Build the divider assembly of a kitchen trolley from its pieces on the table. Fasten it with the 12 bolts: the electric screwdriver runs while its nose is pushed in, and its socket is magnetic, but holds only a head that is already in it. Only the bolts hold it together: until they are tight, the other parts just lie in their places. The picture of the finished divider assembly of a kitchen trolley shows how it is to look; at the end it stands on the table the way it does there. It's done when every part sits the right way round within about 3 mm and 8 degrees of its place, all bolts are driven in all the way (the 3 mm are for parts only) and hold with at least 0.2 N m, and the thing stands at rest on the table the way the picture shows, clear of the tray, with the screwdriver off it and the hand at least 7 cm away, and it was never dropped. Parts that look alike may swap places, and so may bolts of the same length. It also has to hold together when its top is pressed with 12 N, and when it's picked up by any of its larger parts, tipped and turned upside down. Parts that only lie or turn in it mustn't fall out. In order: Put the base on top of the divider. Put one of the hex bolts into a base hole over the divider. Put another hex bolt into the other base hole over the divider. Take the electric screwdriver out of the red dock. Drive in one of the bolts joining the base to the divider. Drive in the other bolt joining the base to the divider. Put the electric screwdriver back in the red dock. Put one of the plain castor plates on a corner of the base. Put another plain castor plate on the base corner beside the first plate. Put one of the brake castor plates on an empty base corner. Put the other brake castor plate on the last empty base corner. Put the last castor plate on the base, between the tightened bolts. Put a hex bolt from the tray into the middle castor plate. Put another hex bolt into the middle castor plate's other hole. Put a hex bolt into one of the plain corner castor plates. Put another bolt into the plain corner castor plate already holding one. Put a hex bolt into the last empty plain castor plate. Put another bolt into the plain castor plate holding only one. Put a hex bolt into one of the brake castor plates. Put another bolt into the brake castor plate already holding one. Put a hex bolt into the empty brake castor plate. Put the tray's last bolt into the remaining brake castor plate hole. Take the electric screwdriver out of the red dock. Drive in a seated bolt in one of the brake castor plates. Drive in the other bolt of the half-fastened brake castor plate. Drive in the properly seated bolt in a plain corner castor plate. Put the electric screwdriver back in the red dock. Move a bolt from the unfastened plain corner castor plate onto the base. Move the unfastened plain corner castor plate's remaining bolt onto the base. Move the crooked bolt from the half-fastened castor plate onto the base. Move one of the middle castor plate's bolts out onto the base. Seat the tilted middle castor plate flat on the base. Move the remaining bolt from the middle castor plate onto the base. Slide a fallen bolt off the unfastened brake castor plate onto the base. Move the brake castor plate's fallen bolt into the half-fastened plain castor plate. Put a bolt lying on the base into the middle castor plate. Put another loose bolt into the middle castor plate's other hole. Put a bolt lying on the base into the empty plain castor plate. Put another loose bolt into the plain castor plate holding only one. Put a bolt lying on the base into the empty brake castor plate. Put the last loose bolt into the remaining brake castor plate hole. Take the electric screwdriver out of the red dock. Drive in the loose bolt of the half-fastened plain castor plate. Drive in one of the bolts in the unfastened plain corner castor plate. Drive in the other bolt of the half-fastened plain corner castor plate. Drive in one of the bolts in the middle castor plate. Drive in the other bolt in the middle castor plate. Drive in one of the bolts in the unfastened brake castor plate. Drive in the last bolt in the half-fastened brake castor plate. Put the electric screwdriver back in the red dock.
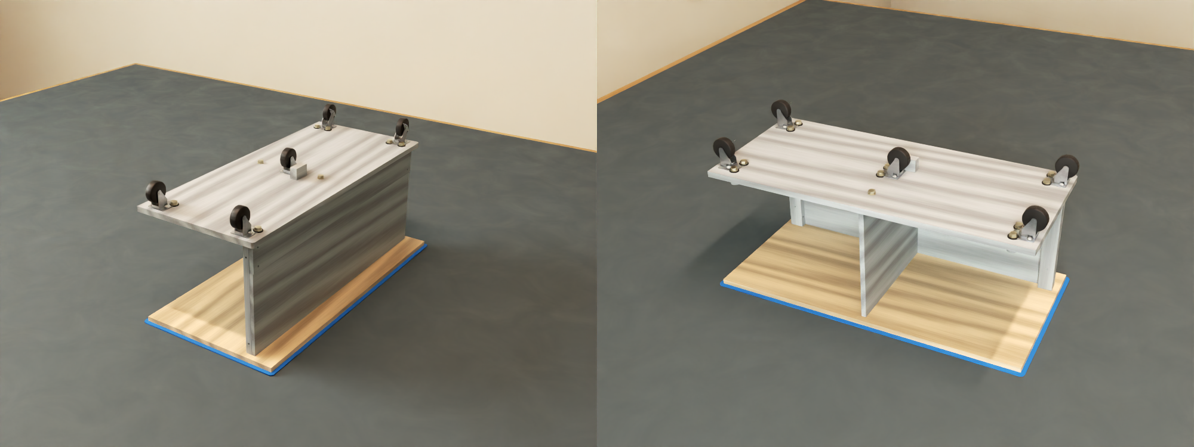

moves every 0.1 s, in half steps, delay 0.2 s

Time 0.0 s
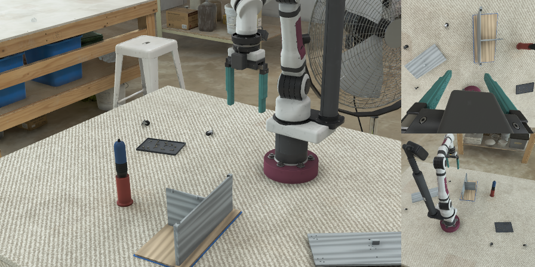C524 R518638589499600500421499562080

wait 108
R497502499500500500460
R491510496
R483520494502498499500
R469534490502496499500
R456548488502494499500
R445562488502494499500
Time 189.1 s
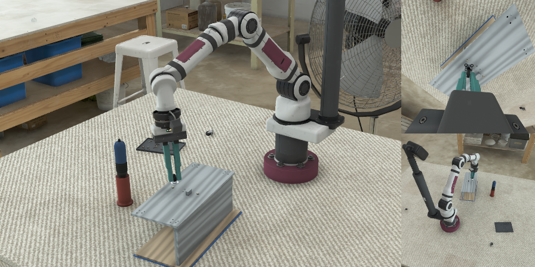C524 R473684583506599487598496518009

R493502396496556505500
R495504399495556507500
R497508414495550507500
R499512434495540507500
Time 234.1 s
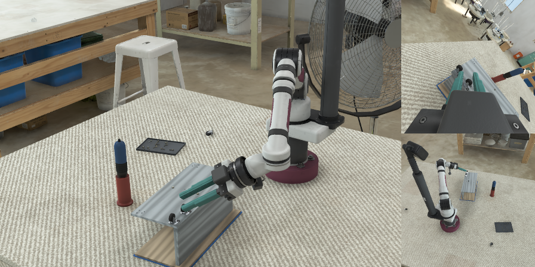C524 R477681554418557513480452585023

R502504508492460449500
R504502507487462454500
R506500506484464461500
R506502506484466468500
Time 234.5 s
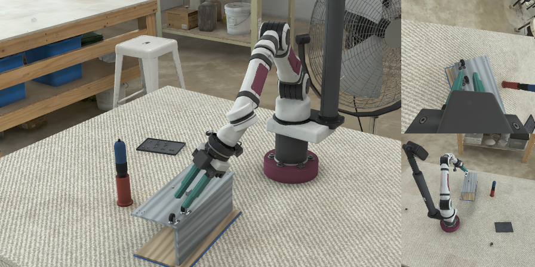C524 R477682556446584494440467573023

R504502507483470475500
R501500506483476482500
R498498504487482489500
R498498501492488493500
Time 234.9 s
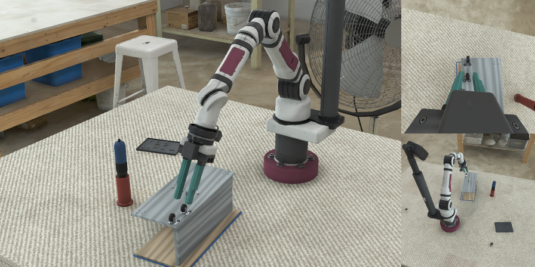C524 R478683557471592474419491557023

hold
hold
R500500500500500500500
hold
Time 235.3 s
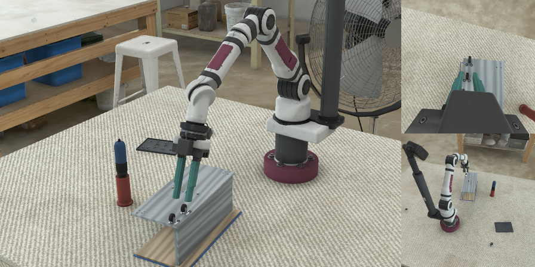C524 R477682558479591465413500550023

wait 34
R500502500
R501506502
R501512502500498500503
R502518499
R502520499
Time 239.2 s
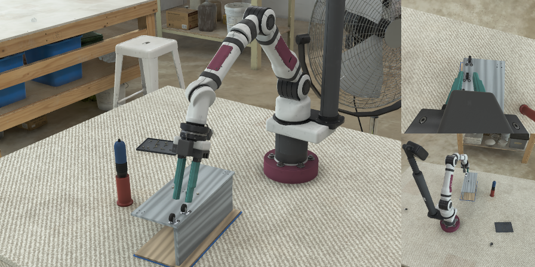C524 R477683558479591465413500550023

R502522499500500500495
R500520500
R500514500
R500508500
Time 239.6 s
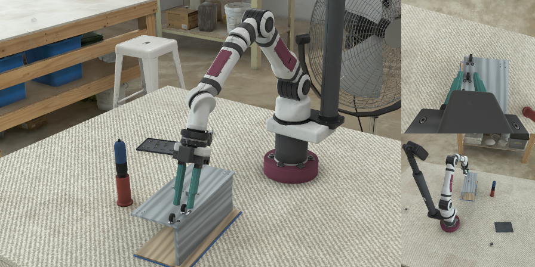C524 R478688558480591465413500549026

hold
hold
R500500500500500500480
hold
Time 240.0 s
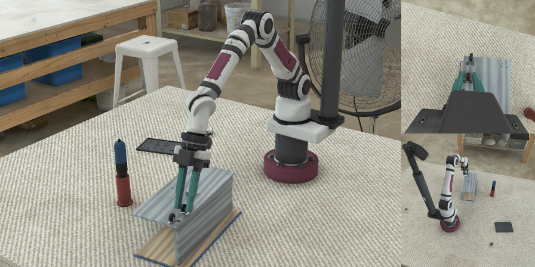C524 R478689558480591465413500549021

hold
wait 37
R500496500
R496490500
R484484500
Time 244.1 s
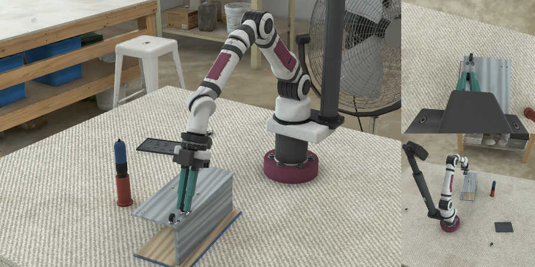C524 R478689558480591465413500549009

R469480499
R450480501500502500500
R433484504498502501500
R421492507
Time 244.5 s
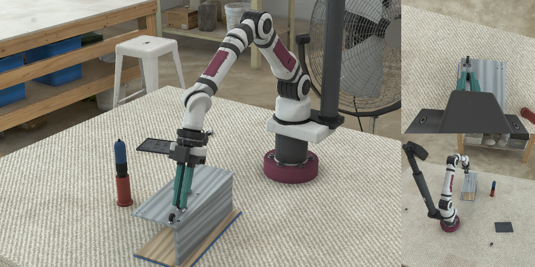C524 R474686557480591465413500549009

R416502507
R426508508
R445510509499502503500
R465510507
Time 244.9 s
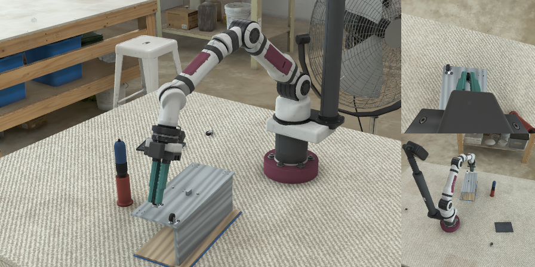C524 R459684558480591465413500550009

R480508502
R493504500501500502500
hold
R500500500
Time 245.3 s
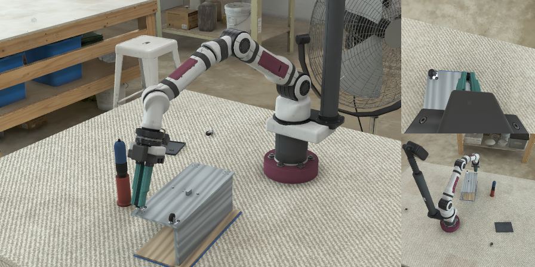C524 R450686559479591465414500550009

hold
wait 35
R500504500
R500506500502500499500
R500508500
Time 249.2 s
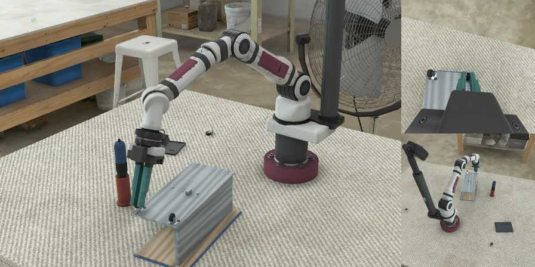C524 R450686559479591465414499550009

R499508498503502501500
hold
R500502500
hold
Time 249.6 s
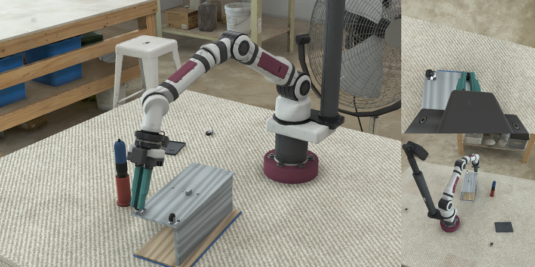C524 R450688559479592466414499551009

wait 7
R500502500
R500504500
R500504500
R500504500
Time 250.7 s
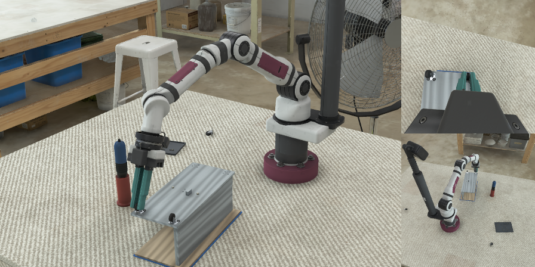C524 R450688559478592467414498551009

R500504500
hold
hold
hold
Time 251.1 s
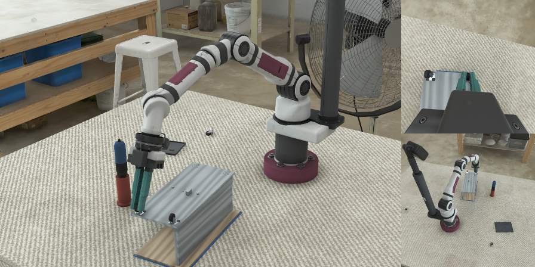C524 R450689559478592467414498551009

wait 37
R500502500500500500514
R500502500500500500507
hold
hold
hold
hold
hold
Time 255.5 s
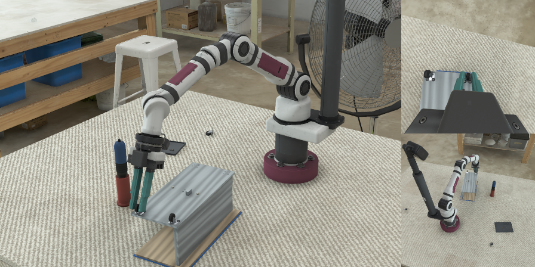C524 R450689559478592466414498551016

R500494500
R500486500500500500510
R500476500
R500468500
R500470500
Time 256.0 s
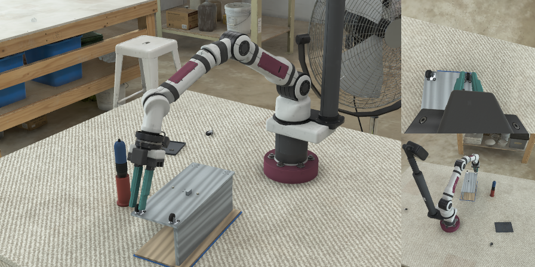C524 R450687559478592466414498551016

R500478500
R500488500
hold
hold
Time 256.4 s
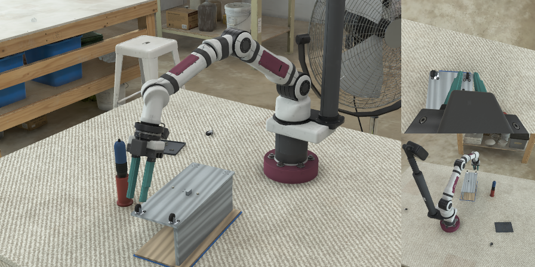C524 R450682559478592466414498551026

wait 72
R502498499499500498511
R509494495498502497500
R519490489499504494500
R538484478497508490500
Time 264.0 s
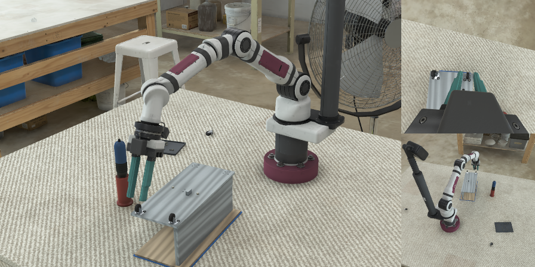C524 R450682559479592466414499551028

R558480469496512486500
R577482462497516479500
R592488459497518471500
R599498459497518467500
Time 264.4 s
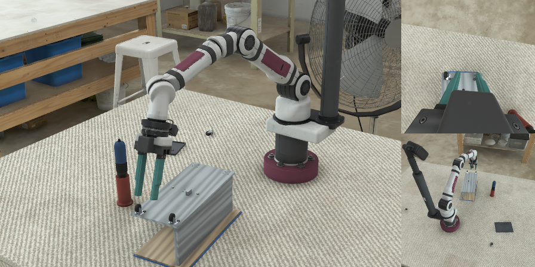C524 R458678555483592466417505556037

R602508460498518464500
R603518459500518463500
R601526458501516462500
R602530460504516463500
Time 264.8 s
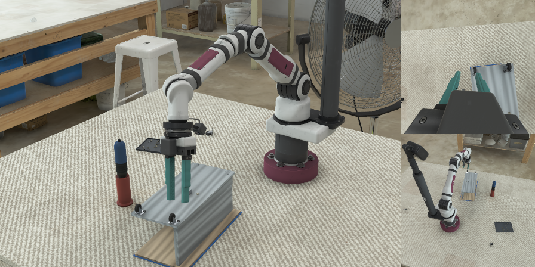C524 R478678547498594466429523566037

R602530460507516464500
R603530462508516465500
R601530463508516465500
R602530464509516467500
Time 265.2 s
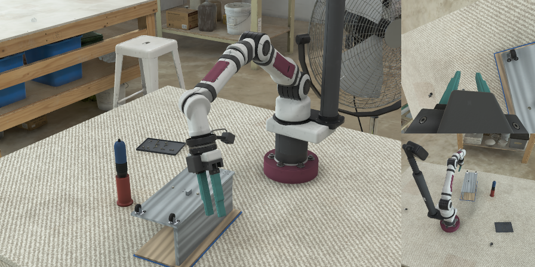C524 R500684539518593468445536576037

R601530467510516469500
R602530469511516471500
R604530468513516470500
R605530470513516467500
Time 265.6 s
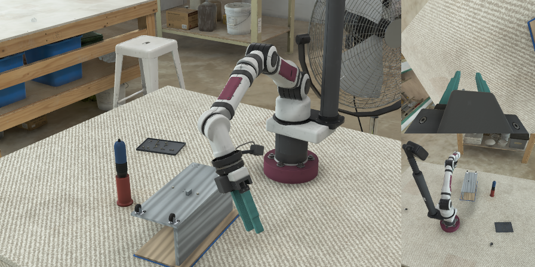C524 R521690532535589472464541584037

R605530474513516467500
R604528477515516466500
R604526479515516466500
R604526479515516466500
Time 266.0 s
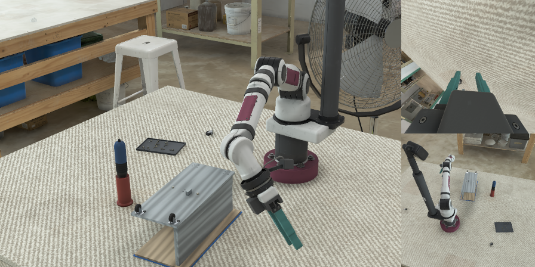C524 R544697526551583476483537591037

R606526480517516465500
R607528482517516465500
R606528483517516465500
R604528484516516468500
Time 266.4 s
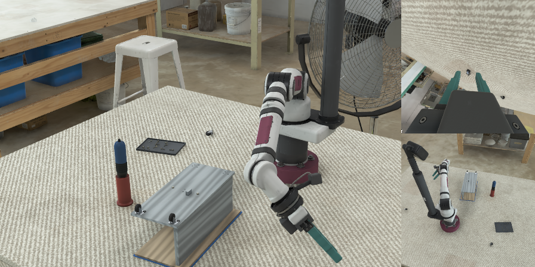C524 R566702523567572480501526596037

R602526485518514471500
R591524486516512475500
R576520488513512479500
R553514492510510485500
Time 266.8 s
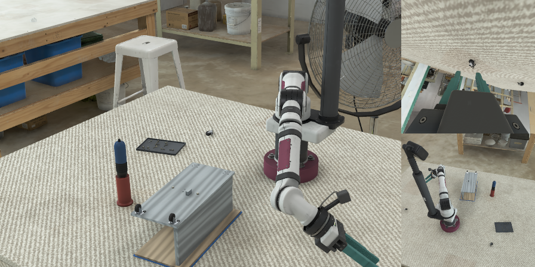C524 R589708520579558481516511598037

R533510497507506492500
R517504497
hold
R500500500499500498500
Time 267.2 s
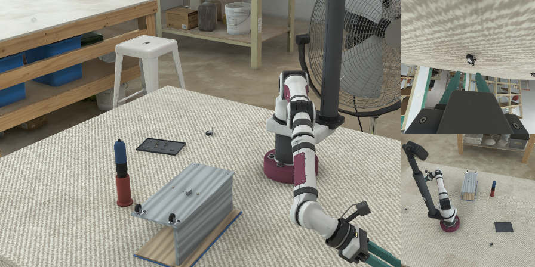C524 R601711519584551481522500597037

hold
hold
hold
hold
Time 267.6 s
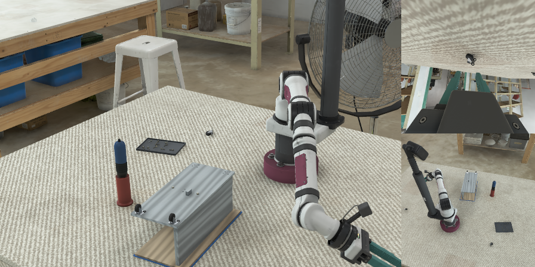C524 R602711519584550480523500597037

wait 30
R500502500
R500504500498498501500
R500510500494496501492
R502518499489496502500
R500524500488494503500
R500528500490494503500
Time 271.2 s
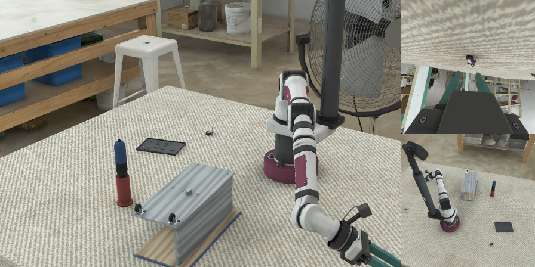C524 R602713519584550481521502598037

R500530500492496502500
R501528502
R500520500
R500514500500500500500
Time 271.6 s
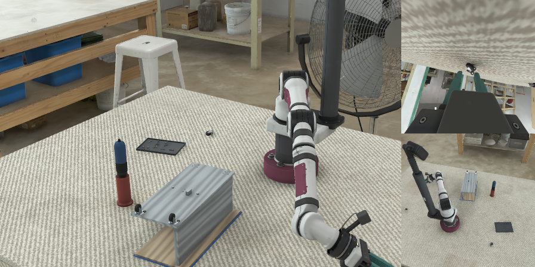C524 R602718519584550480517510598029

hold
R500502500
R500500500500500500471
hold
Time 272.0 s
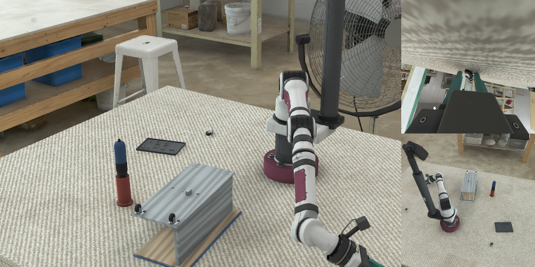C524 R602721519584550480517511598029

hold
hold
hold
hold
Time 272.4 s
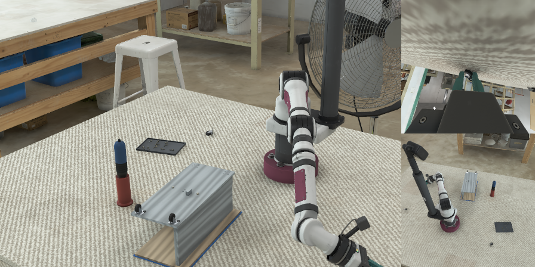C524 R602721519584550480517511598019

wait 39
R500496500
R500488500
R490478503506502499500
R477470509513506499500
R457464518525510499500
